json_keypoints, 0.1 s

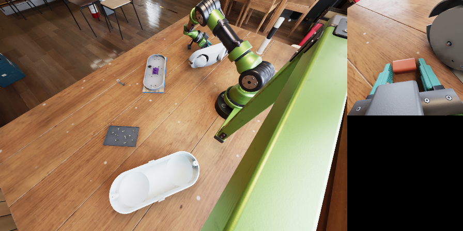R 347 -359 21, -57 -59 -57, -71 70 0, 58. Camera 21 451 527, 30 -36 -88, -77 -64 0
{"arm": {"points": [415.9, -288.3, 89.5, 375.0, -385.7, 20.6, 319.6, -331.5, 20.5]}}

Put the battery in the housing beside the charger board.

{"arm": {"points": [415.9, -288.3, 89.1, 360.8, -371.7, 20.2, 333.9, -345.4, 20.1]}}
